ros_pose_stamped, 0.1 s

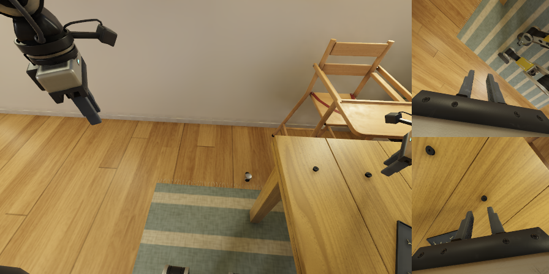R 433 -500 81, -1 0 -100, 80 -60 -1, 31. L 371 269 282, 0 0 -100, -86 -51 0, 27. Base. Head 5 50. Camera 117 7 535, 64 6 -77, 10 -100 0
right_pose: {position: {x: 0.4326, y: -0.5004, z: 0.0813}, orientation: {x: -0.894, y: -0.447, z: 0.005, w: 0.004}}
right_gripper: {position: 0.0310}
left_pose: {position: {x: 0.3712, y: 0.2685, z: 0.2824}, orientation: {x: -0.868, y: 0.497, z: -0.002, w: 0.000}}
left_gripper: {position: 0.0270}
base: {forward: 0.0000, left: 0.0000, turn_left: 0.000}
head: {pan: 0.096, tilt: 0.872}

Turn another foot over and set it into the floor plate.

right_pose: {position: {x: 0.4468, y: -0.5067, z: 0.0565}, orientation: {x: -0.901, y: -0.433, z: 0.003, w: -0.001}}
left_pose: {position: {x: 0.3711, y: 0.2686, z: 0.2824}, orientation: {x: -0.868, y: 0.497, z: -0.001, w: 0.000}}
